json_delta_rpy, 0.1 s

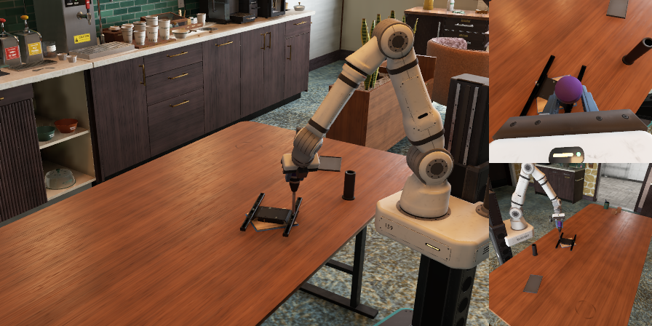R 298 -336 169, -31 -53 -79, -87 49 1, 37. Base. Camera 1498 866 930, -59 -71 -39, -77 64 0

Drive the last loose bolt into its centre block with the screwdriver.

{"arm": {"grip": 0.00}}
